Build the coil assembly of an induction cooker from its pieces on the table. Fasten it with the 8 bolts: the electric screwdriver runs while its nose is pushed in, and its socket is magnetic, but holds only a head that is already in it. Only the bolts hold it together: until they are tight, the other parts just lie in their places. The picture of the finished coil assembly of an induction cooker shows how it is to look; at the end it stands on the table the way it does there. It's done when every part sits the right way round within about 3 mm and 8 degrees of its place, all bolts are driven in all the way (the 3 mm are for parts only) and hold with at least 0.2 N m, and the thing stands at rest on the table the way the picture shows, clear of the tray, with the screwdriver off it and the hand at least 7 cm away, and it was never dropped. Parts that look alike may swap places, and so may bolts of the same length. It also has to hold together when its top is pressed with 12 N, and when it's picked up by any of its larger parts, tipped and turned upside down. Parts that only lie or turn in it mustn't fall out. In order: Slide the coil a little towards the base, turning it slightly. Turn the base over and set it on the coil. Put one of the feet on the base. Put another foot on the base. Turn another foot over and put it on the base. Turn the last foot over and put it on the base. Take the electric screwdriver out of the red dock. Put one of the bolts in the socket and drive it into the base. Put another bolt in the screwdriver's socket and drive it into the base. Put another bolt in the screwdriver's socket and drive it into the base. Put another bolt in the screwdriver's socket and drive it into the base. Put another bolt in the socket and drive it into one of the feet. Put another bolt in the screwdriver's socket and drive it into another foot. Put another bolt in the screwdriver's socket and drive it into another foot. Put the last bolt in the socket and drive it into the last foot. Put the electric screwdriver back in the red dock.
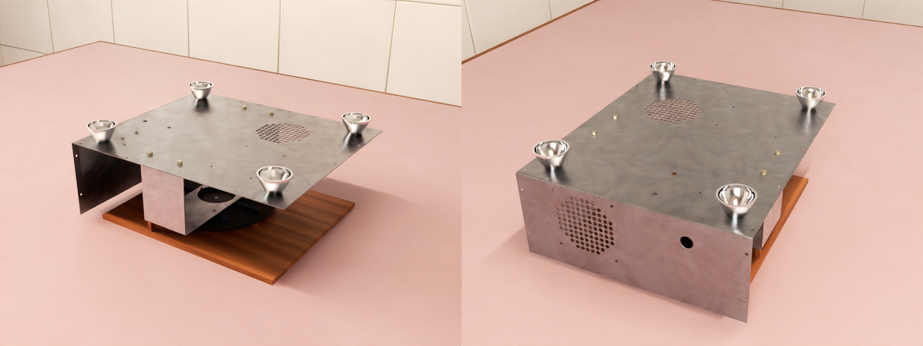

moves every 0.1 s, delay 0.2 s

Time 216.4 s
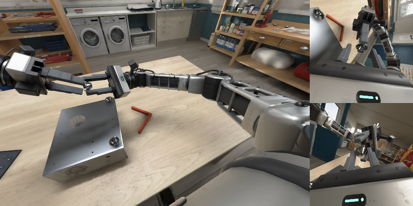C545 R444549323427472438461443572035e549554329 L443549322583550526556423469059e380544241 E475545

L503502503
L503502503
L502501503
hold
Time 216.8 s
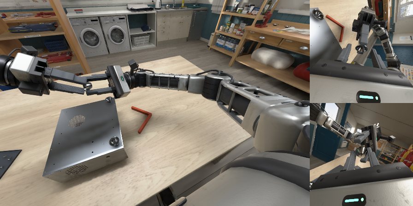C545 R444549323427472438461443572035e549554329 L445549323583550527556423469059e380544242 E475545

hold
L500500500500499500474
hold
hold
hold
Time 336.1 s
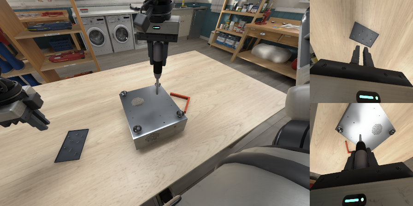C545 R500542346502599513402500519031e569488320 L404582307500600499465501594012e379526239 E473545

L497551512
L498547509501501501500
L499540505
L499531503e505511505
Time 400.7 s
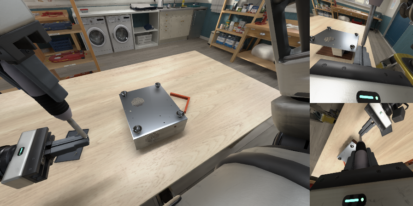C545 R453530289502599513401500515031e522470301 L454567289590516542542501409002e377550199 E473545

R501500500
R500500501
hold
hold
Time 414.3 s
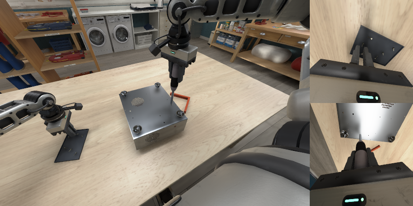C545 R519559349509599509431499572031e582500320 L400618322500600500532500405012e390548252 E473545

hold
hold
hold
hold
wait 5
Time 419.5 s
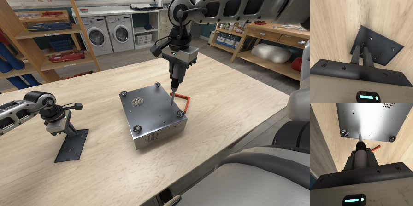C545 R519560349509599509431499572031e583500320 L400618322500600500532500405012e390548252 E473545

R498500499
R499500498
R500500498
R501499499
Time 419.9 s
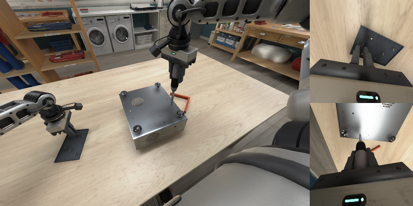C545 R519560349509599509431500572031e582500321 L400618322500600500532500405012e390548252 E473545

R502499499
R501500500
R500500501
hold
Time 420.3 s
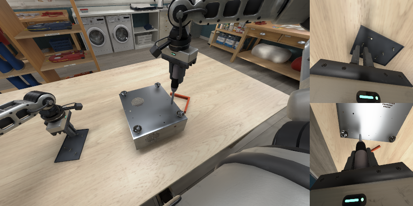C545 R519560349509599510431499572031e583500320 L400618322500600500532500405012e390548252 E473545

R499499501
hold
R499500500
R500500499
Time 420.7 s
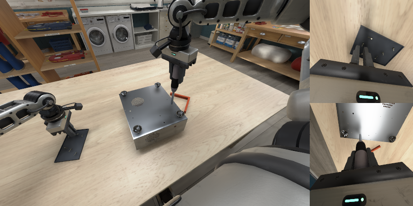C545 R519560349509599509431499572031e582500320 L400618322500600500532500405012e390548252 E473545

hold
hold
hold
hold
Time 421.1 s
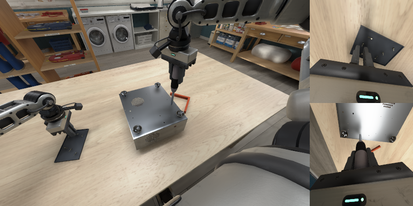C545 R519561349509599509431499572031e582500321 L400618322500600500532500405012e390548252 E473545

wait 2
R500500499
R500501499
R500501499
R500501499
hold
R501500498
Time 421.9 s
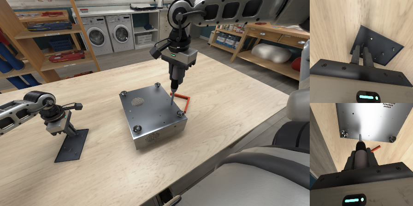C545 R519561349509599510431499572031e582501320 L400618322500600500532500405012e390548252 E473545

R501500499
R502499500
R501499501
R500500502
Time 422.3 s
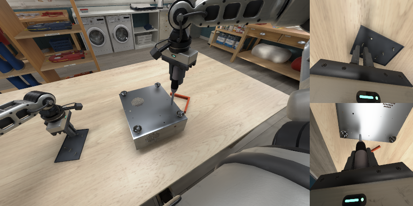C545 R519561349508599510431499572031e583501320 L400618322500600500532500405012e390548252 E473545

R499500501
R498500500
R498499499
R499499498
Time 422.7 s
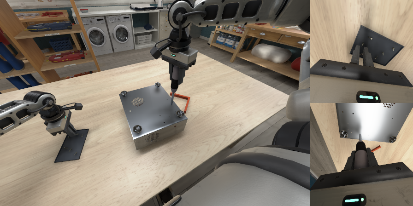C545 R519561349509599509431499572031e582501321 L400618322500600500532500405012e390548252 E473545

R501499497
R503500498
R503500500
R503500502
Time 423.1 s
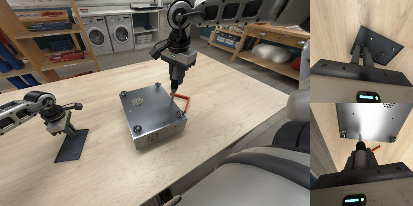C545 R519561348509599510431499572031e582501321 L400618322500600500532500405012e390548252 E473545

R501500503
R499500503
R499500501
R499500499
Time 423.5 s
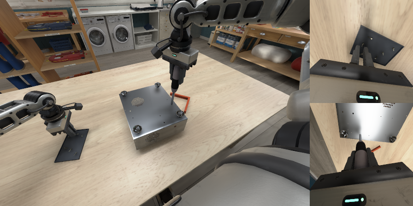C545 R519561349508599509431499572031e583502320 L400618322500600500532500405012e390548252 E473545

R500500498
hold
hold
hold
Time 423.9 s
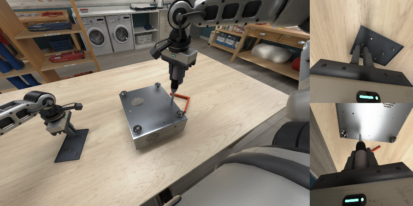C545 R519561349509599509431499572031e582501321 L400618322500600500532500405012e390548252 E473545

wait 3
R500499499
R501499499
hold
R501500500
R499500500
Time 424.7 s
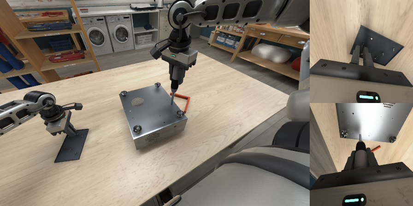C545 R519561349508599510431499572031e583501320 L400618322500600500532500405012e390548252 E473545

R498500499
R498500498
R499500497
R501500496499500500500
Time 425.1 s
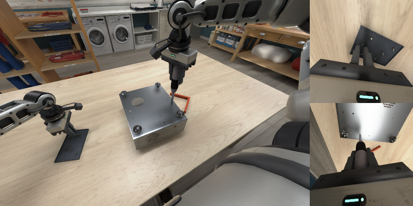C545 R519561349509599510431499572031e582501321 L400618322500600500532500405012e390548252 E473545

R503500498
R504501500
R503501501
R501500502
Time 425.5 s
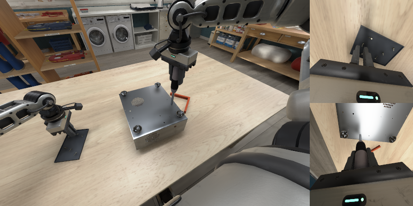C545 R519561348509599511431498572031e583501320 L400618322500600500532500405012e390548252 E473545

R499500502
R498501501
R498501498
R498501496
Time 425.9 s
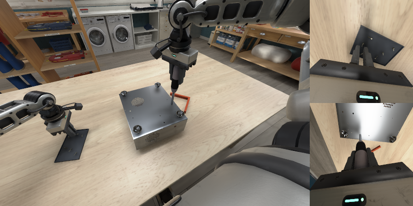C545 R519561349508599509431499572031e583501321 L400618322500600500532500405012e390548252 E473545

R500501496
R502501496
R504501497
R505501500
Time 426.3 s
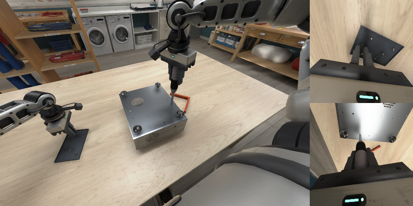C545 R519561348510599511431499572031e582501321 L400618322500600500532500405012e390548252 E473545

R503500501e499497500
R500501500
R498501499
hold
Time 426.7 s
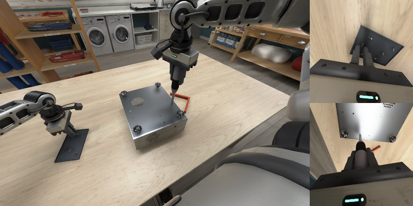C545 R520562349508599510431498572031e584502320 L400618322500600500532500405012e390548252 E473545

hold
hold
hold
hold
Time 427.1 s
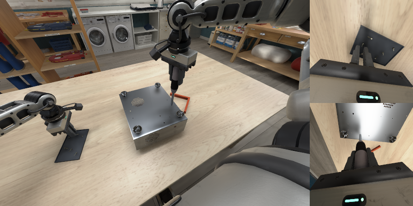C545 R519562349509599510431499572031e582501321 L400619322500600500532500405012e390548252 E473545

hold
R501500498
R500499498
R499500498
R498500498
R500500497
R502500497
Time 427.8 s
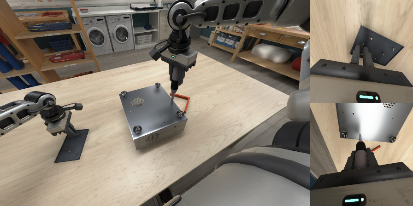C545 R519562348509599510431499572031e582501320 L400619322500600500532500405012e390548252 E473545

R503500498
R503500499
R502500501
R501500502
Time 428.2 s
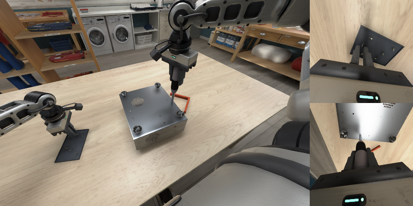C545 R519562348508599511431498572031e583501320 L400619322500600500532500405012e390548252 E473545

R499500501
R497500499
R497500497
R499500496
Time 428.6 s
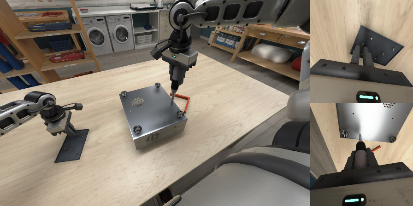C545 R519562349508599509431499572031e583501321 L400619322500600500532500405012e390548252 E473545

R501500496
R504500497
R505500499
R504500501
